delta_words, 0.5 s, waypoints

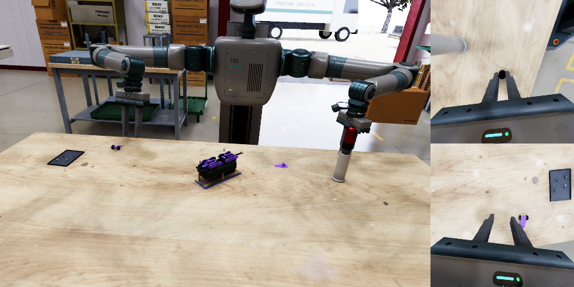R -318 442 979, -6 97 -23, -93 3 37, 47. L 537 492 954, 0 100 0, -24 0 97, 19. Base. Camera 527, 2 44 90, 100 -4 0

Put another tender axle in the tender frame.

R left 70 down 10 away 37 tipnear 2 ccw 6 tipleft 3 close 3 L right 0 close 2 B500500500
